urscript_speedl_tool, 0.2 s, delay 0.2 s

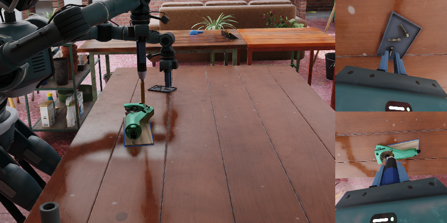R -97 334 1483, 0 100 0, 15 0 -99, 31. L -11 560 1927, 0 100 0, 28 0 96, 16. Base. Camera 591, -1 34 94, 100 2 0

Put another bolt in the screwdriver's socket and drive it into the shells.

speedl(in_tool([0.000, 0.000, 0.000, 0.00, 0.00, 0.00]), a=5) # right
rq_move(255) # right
speedl(in_tool([0.001, -0.002, 0.018, 0.00, 0.00, 0.00]), a=5) # left
rq_move(218) # left
set_base([0.000, 0.000, 0.00])
